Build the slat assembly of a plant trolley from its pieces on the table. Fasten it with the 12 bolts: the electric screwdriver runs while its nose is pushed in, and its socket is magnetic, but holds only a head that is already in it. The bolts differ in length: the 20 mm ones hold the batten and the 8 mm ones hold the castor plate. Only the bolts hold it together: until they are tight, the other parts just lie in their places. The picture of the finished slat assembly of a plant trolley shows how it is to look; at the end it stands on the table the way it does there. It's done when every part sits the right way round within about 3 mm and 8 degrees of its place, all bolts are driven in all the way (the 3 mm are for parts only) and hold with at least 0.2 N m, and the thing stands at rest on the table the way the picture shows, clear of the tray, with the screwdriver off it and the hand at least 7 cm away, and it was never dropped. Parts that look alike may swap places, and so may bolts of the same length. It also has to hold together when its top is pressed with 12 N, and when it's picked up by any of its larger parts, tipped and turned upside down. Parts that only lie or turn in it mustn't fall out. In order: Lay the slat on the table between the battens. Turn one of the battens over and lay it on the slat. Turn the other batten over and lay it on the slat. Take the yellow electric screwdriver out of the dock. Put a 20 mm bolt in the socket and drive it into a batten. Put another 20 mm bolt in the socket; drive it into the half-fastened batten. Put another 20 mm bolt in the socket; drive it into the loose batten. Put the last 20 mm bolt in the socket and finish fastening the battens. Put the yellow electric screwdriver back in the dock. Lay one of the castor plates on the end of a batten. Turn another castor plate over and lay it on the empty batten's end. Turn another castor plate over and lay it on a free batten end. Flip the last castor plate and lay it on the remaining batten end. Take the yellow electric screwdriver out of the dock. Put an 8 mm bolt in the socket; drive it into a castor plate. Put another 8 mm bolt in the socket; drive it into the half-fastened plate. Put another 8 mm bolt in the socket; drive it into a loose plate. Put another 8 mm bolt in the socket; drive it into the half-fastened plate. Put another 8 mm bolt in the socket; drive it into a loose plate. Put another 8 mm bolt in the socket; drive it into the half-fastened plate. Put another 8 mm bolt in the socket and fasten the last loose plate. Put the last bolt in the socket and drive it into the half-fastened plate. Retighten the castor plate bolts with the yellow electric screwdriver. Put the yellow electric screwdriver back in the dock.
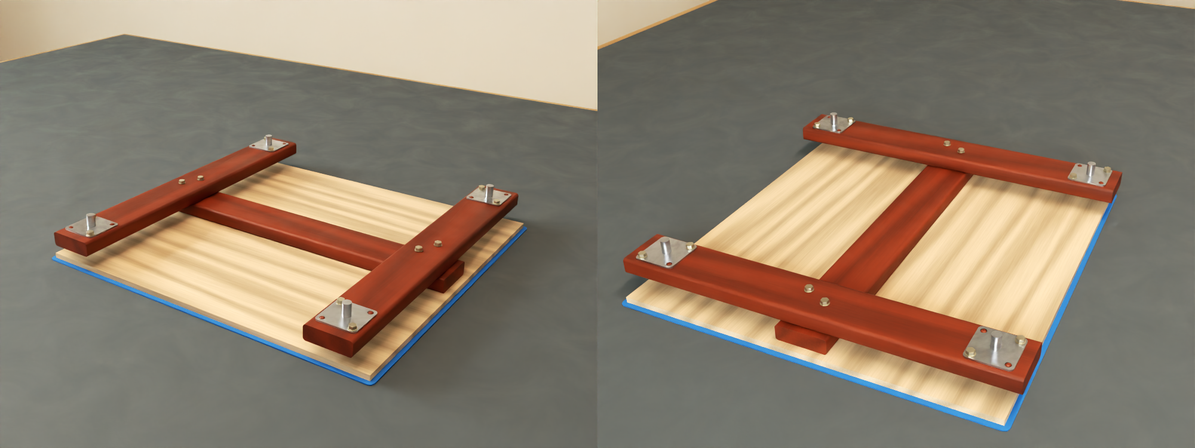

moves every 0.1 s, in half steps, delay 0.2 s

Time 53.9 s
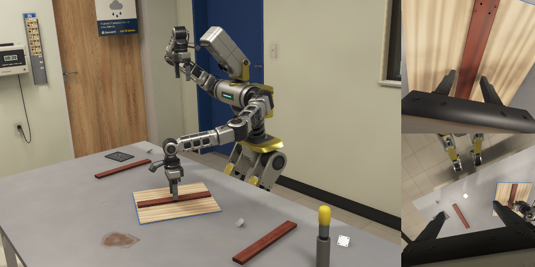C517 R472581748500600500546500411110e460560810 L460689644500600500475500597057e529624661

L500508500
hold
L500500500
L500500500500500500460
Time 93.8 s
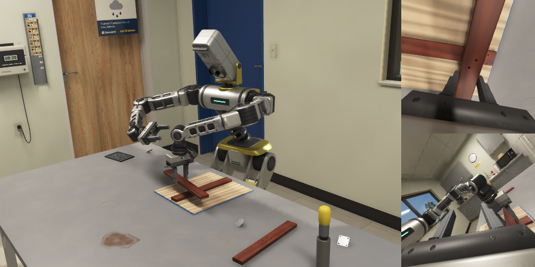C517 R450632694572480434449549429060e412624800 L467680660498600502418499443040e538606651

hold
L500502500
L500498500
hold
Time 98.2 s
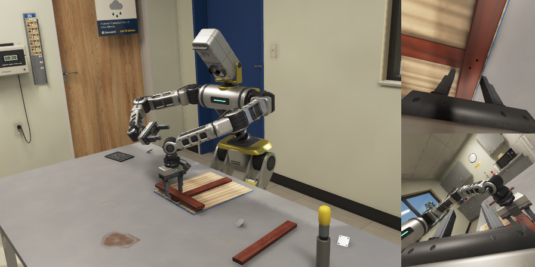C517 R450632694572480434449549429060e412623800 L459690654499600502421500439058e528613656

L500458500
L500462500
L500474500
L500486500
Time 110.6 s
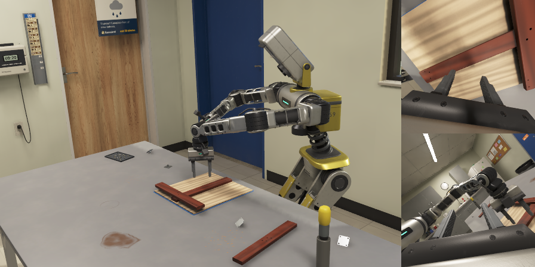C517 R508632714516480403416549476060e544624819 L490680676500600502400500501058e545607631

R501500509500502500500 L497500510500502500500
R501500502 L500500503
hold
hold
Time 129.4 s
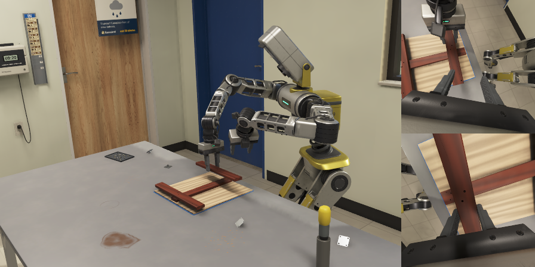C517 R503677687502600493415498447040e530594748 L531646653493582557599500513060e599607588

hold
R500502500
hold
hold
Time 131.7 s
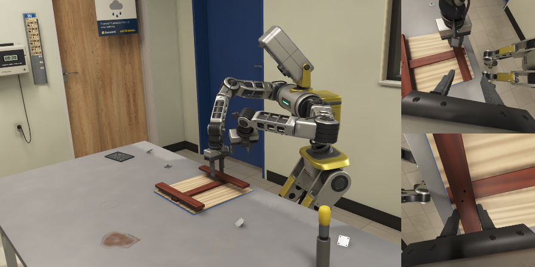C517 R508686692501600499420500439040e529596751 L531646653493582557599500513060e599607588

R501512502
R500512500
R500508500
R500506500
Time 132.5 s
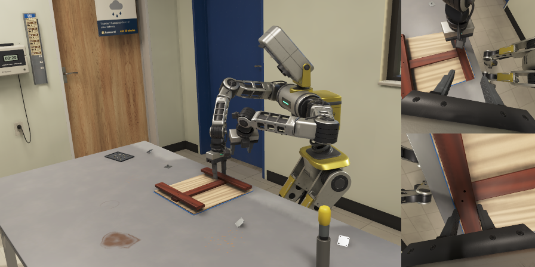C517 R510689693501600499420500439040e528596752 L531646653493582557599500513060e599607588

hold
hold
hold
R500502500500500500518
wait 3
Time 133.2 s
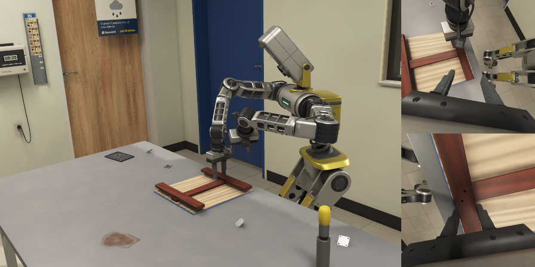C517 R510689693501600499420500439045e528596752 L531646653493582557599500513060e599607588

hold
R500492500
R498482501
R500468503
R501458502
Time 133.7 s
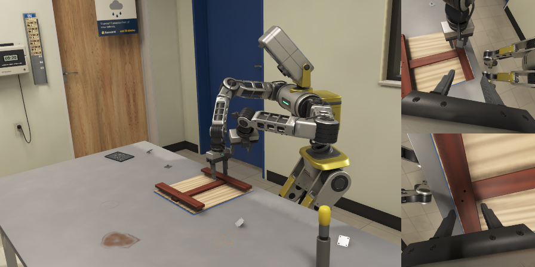C517 R510689693501600499420500439058e528596752 L531646653493582557599500513060e599607588

R500462500
R500472500
hold
R500496500
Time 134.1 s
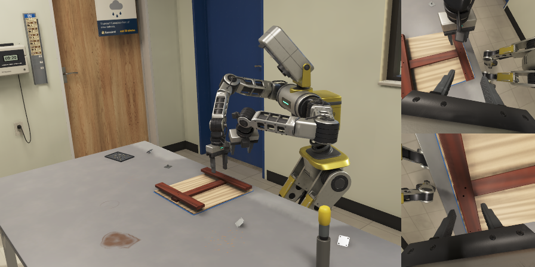C517 R510681694501600499420500439058e529592754 L531646653493582557599500513060e599607588

R500500500
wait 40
R500500497 L502500496 B503500509
R504500485500496500500 L509500486500496500500 B509500525
R510500463500490500500 L522502469500490500500 B516501542
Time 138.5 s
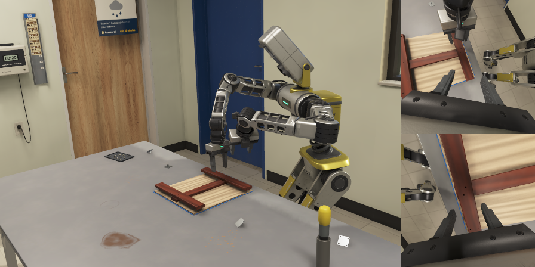C517 R510680694501600499420500439058e529591755 L531646653493582557599500513060e599607588

R514500451500486500500 L532502462500486500500 B521501555
R516500454500488500500 L532500466500488500500 B524501562
R514500468500490500500 L526500478500490500500 B524501563
B521501556
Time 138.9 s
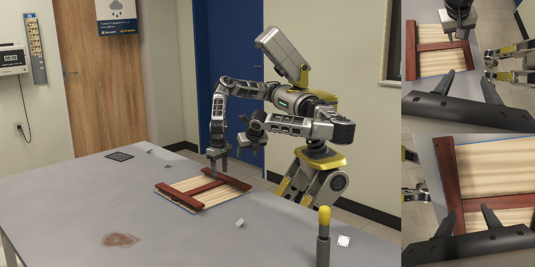C517 R510680675501600499432500427058e521593739 L538646638483582554595500530060e616608585

R498500504500502500500 L495500504500502500500 B515501542
R486500525500508500500 L477498516500508500500 B509501524
R475500540498512501500 L463498524500512500500 B506500510
R475500540498512501500 L462500525500512500500 B514500507
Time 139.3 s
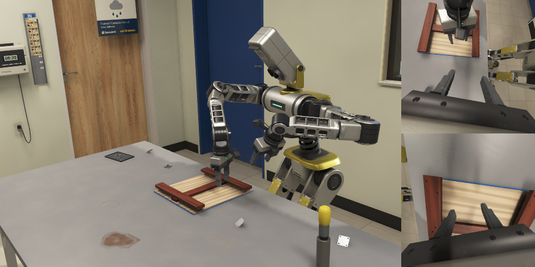C517 R512680652502600500448501415058e512594718 L547646622472582550587500548060e633608586

R483500525500508500500 L476500518500508500500 B529500513
R494502502502502499500 L493502500 B545501520
R503502490502498499500 L506504491502498499500 B553501524
R507500490500496500500 L510502493500496500500 B553501525
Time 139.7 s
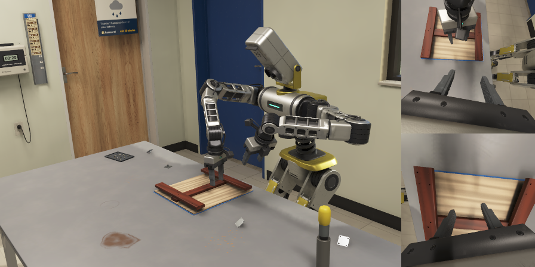C517 R504680654501600499444500417058e502592718 L537645622474582551589500545060e622608582

R505500494 B547501522
R501500502500500500500 L501498502500500500500 B534501516
R494500509500504500500 L491498504500502500500 B517500508
R490498517500506500500 L485498511500504500500
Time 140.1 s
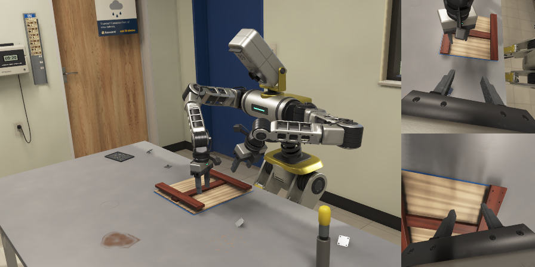C517 R490680636501600499452500412058e483592700 L526646607470582549585500552060e614608574

R491496519 L485498513500506500500
R492498513500504500500 L489500508
R494500505 L494500502500502500500
hold
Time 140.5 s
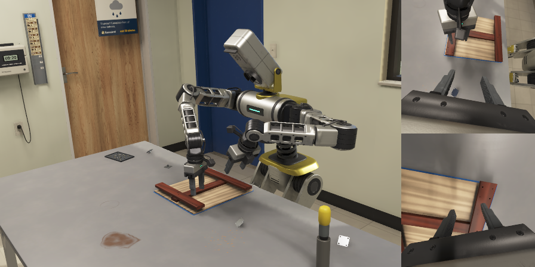C517 R485680635501600500451500413058e478591699 L520646605471582549586500551060e608608572

hold
hold
hold
hold
hold
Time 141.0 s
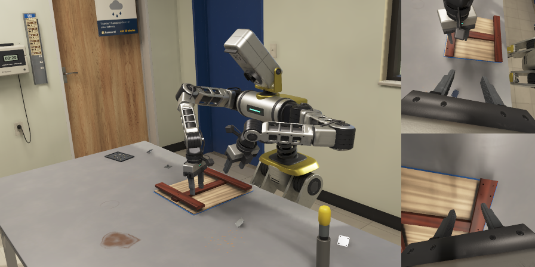C517 R484680636501600500449500414058e478591699 L520646606471582550586500550060e607608572

R500500500
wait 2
L500500497500498500500
L506498488501492494500
L516496474501484487504
L528492453502470479500
L539490435503458470500
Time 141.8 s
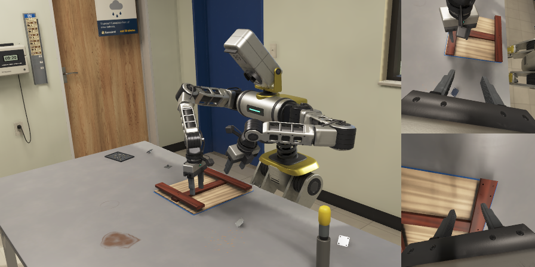C517 R484680636501600500449500414058e478591699 L520645605471582549585498552060e608608572

L547488421503450466500
L550488416503446466500
L552488415501442464500
L549488415500440466500
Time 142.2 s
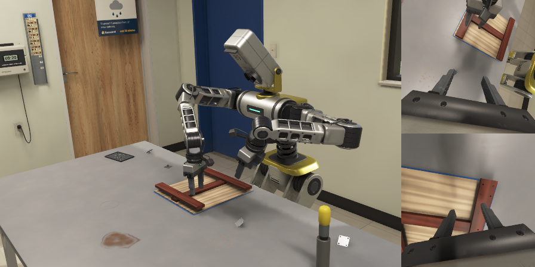C517 R484680636501600500449500414058e478591699 L529643590476587542561480577064e613607573

L548488416499440468500
L550490416499440471504
L553488417497440472500
L553486417497440472500
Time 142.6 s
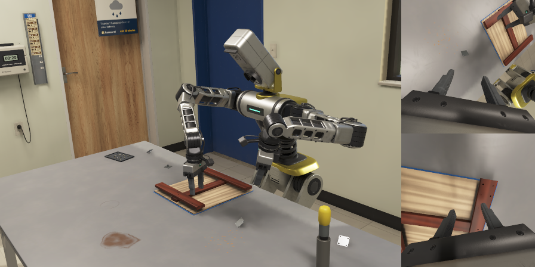C517 R484680636501600500449500414058e478591699 L540641572481592533516470594066e617607574

L552488415496438474500
L551492414494438475500
L550492412494438478500
L550488412492438479500
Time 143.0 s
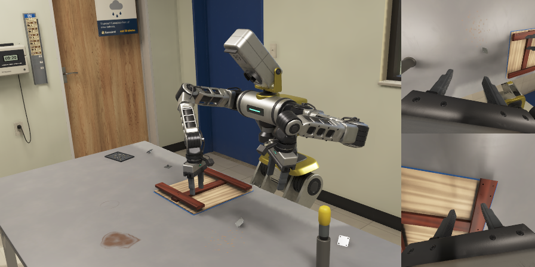C517 R484680636501600500449500414058e478591699 L550638556485596525474472592068e619607575

L552486415490436480500
L553486420490436483504e488486497
L553486420489436485500
L550486419489436485500
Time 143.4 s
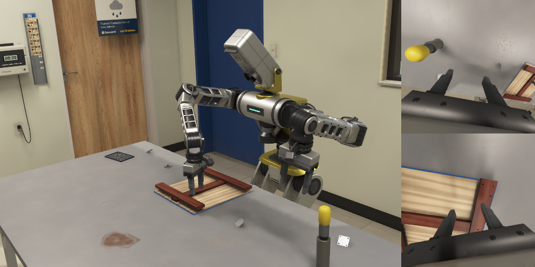C517 R484680636501600500449500414058e478591699 L562635535492599514427485566070e617606574

L545486423488440487500
L540488429487448489500
L528490447490462493500
L517496465492476496503
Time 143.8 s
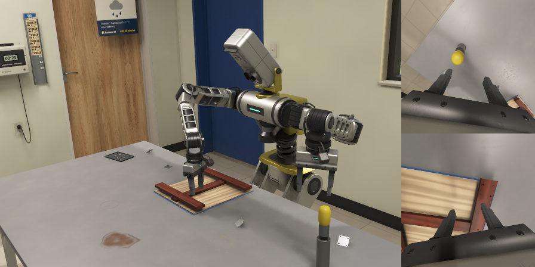C517 R484680636501600500449501414058e478591699 L573632519498600505404496527072e612603573

L507498483496490498500
L501500494499498498495
hold
hold
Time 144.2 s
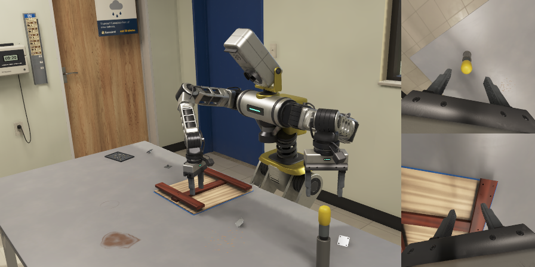C517 R484680636501600500449500414058e478591699 L577632513500600501401500512071e609601572

L500500500
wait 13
L500500500500500500494
L502510499
L504524499498498501488
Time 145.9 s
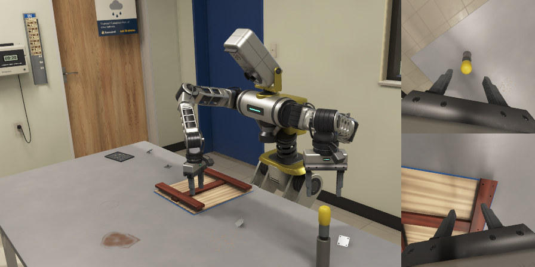C517 R484680636501600500449500414058e478591699 L576632513500600501401500512070e608601572

L507544500
L510558500
L504564499
L500564500
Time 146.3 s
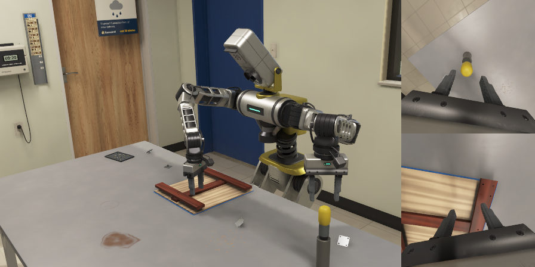C517 R484680636501600500449500414058e478591699 L577637513500600500401500511056e611603573

L497562500
L502560499
L503550500
L501538502
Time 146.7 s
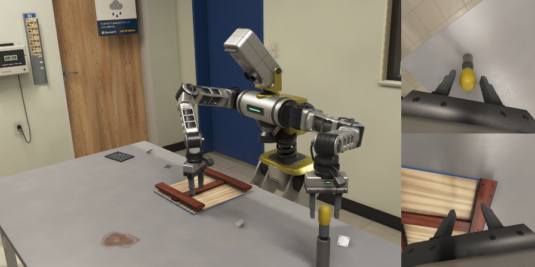C517 R484680636501600500449500414058e478591699 L578650513500600500401500511056e615607574

L500520500
hold
L500500500
L500500500500500500460
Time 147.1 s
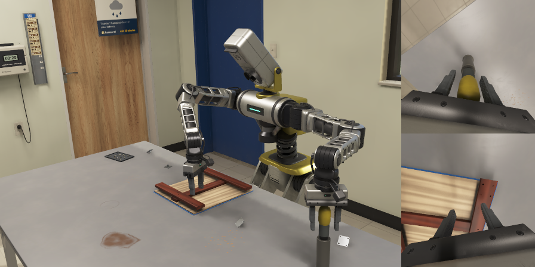C517 R484680636501600500449500414058e478591699 L578658513500600500401500511056e616608574

L500500500500500500460
L500500500500500500460
L500500500500500500490
L500500500500500500490
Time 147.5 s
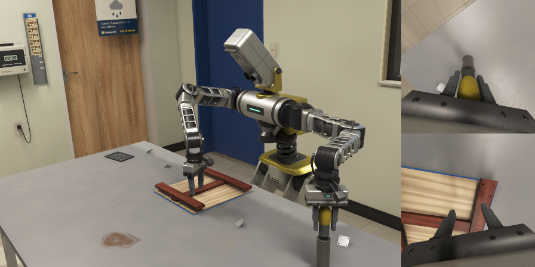C517 R484680636501600500449500414058e478591699 L578659513499600500401499511034e616608574

L500500500500500500490
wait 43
L501498502
L500488500
L500472500
L498446501
L498422501
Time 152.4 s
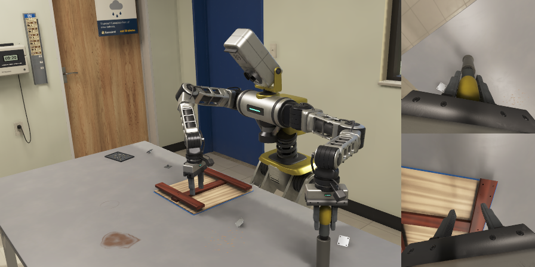C517 R484680636501600500449501414058e478591699 L578657513500600500401500511034e616608574

L498408501
L497406502
L498410501e472466496
L499414498
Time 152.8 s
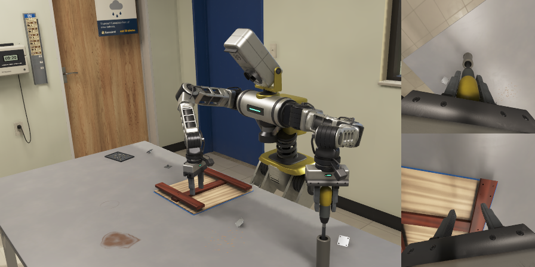C517 R484680636501600500449501414058e478591699 L578643513499600500401499511034e614606573

L502432499
L500456500
L500478500
hold
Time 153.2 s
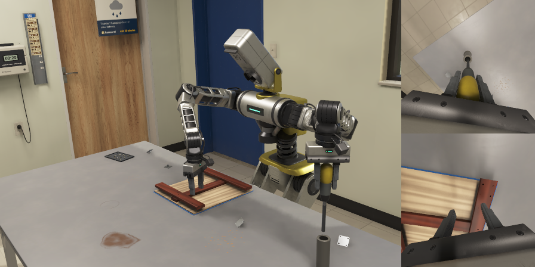C517 R484680636501600500449500414058e478591699 L578625513499600500401499511034e608599572

hold
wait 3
R502500499 L503498500 B499500503
R504500495500498500500 L511498502 B499500509
R509500489500496500500 L526498501500496500500 B498500516
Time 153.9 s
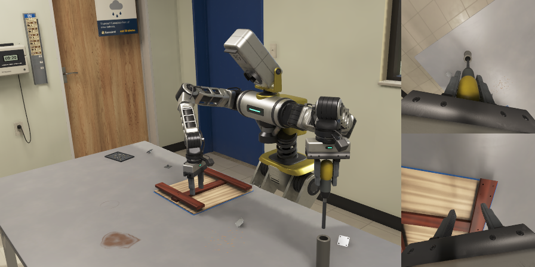C517 R484680636501600500449501414058e478591699 L578623513499600500401499511034e606598572

R513500483500496500500 L536498501500494500500 B496500523
R514500482500494500500 L540498503500494500500e527498507 B495500530
R517498483500492500500 L541498505500494500500 B494500537
R517498483500494500500 L539498506500494500500e528498512 B494500543
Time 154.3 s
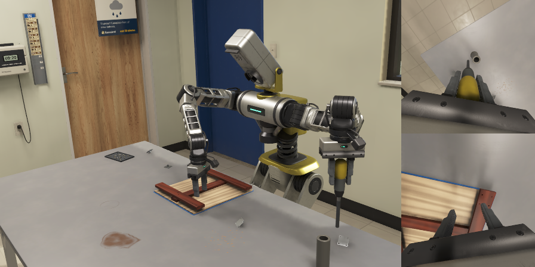C517 R489680630502600500455501411058e480592694 L591623514500600500400500505034e615598575

R517500483500494500500 L539500506500494500500 B493499549
R515500484498494501500 L537498507500494500500e524498512 B492499554
R515500487498494501500 L535498511500494500500 B491500560
R516500488500496500500 L530490510498496504500e519498513 B490500565
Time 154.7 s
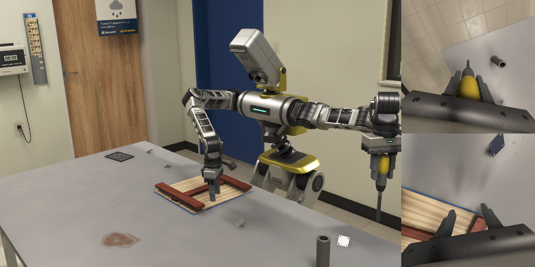C517 R502680620502600500468501405058e486593680 L619623519500600500400500491034e638598585

R517500490500496500500 L517494507497498507500 B489499570
R516498491500496500500 L504498505 B489499573
R514498492500496500500 L498504504501502502500 B488499577
R512500493500496500500 L501506502 B488499580
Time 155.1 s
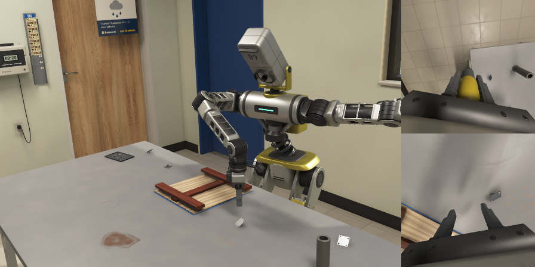C517 R529680606501600501493501400058e498595664 L666623538497600498406497467034e666598604

R512500496 L502504503 B488499582
R510500497500496500500 L500500503498500501500 B487499584
R509500499 L498500501 B487499585
L504500502501500502500 B487499586
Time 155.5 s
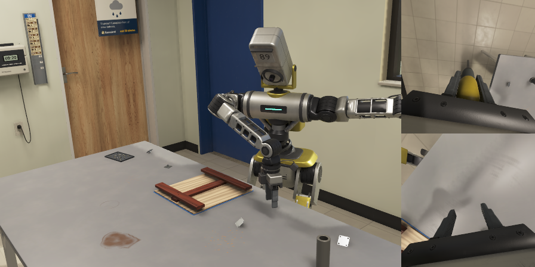C517 R559680600501600501519501402058e515596650 L706624567497600498416496446034e690600632

R503500500 L505498504 B487499586
R502500499 B487499586
B487499585
R498500501499500498500 L496498498 B488499583
